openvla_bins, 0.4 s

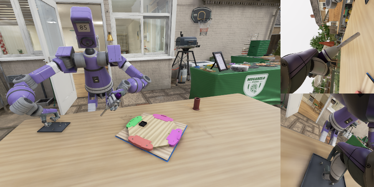R -546 189 804, 10 89 44, 25 -45 86, 8, tips 17 30 106, 18 63 108, 6 43 74, -10 40 66. L -124 86 673, 34 75 -57, 70 21 68, 0, tips 35 -63 102, 20 -36 70, 5 -35 69, -10 -32 63. Base. Camera 464, -3 -93 -36

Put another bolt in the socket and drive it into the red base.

128 128 128 128 128 128 22 128 128 128 128 128 128 128 128 128 128 128 128 75 133 138 126 139 159 0 128 128 128 128 128 128 129 128 128 128 128 128 128 128 128
